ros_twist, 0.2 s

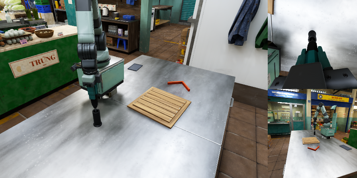R 198 -277 202, 1 0 -100, 42 -91 0, 32. Camera 711 -725 649, -45 72 -53, 84 54 2

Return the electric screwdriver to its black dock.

twist: {linear: {x: -0.001, y: 0.006, z: -0.094}, angular: {x: 0.00, y: 0.00, z: 0.00}}
gripper: {position: 0.022}
